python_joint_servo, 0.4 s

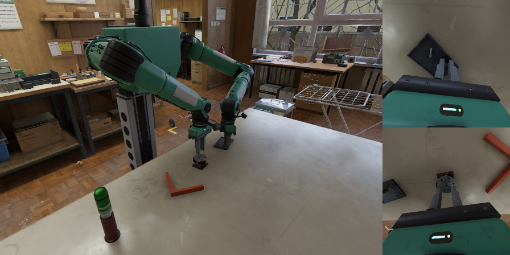R joints 95 19 -126 108 -97 57 85, 479 -56 88, 1 -1 -100, 11 -99 1, 24. L joints 57 41 -89 109 59 -79 -55, 474 163 22, 0 0 -100, 82 -58 0, 11. Torso joints 685. Base. Camera 1014 -663 602, -62 64 -45, 72 69 -2
right.servo_j([1.657, 0.323, -2.194, 1.887, -1.697, 0.988, 1.478])
right.gripper.move(0.024)
left.servo_j([0.996, 0.717, -1.557, 1.901, 1.033, -1.373, -0.951])
left.gripper.move(0.011)
torso.move(0.685)
base.move(0.000, 0.000, 0.000)

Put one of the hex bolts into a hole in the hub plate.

left.servo_j([1.024, 0.730, -1.537, 1.938, 1.065, -1.410, -0.943])
left.gripper.move(0.000)
